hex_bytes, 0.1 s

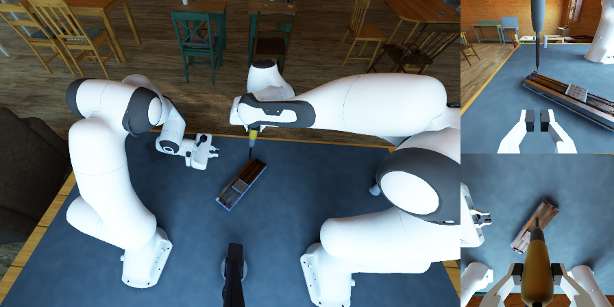R 98 598 560, -1 100 0, 100 1 -6, 35. L -70 786 577, 98 15 -9, -9 0 -100, 8. Camera 904, 0 81 59, 100 0 0

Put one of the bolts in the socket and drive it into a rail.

7F68D086D800800800FFF7FD804801800800800E39
